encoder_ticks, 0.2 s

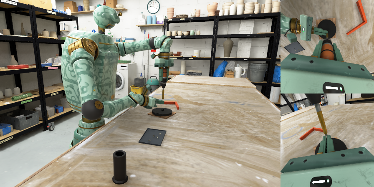R joints 35 36 -69 117 -19 -35 -105, 469 -1 80, 72 66 -22, 68 -74 0, 2. L joints 112 13 -96 93 134 -105 67, 476 7 222, 0 0 -100, 71 71 0, 32. Torso joints 266. Base. Camera 535 -1092 385, -18 96 -23, 98 18 0
2442,2461,1265,3380,1830,1651,849,2,3322,2198,961,3104,3571,858,2805,32,266,0,0,2048

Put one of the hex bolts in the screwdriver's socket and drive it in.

2442,2461,1265,3380,1830,1651,849,0,3315,2198,959,3103,3563,862,2803,22,266,0,0,2048
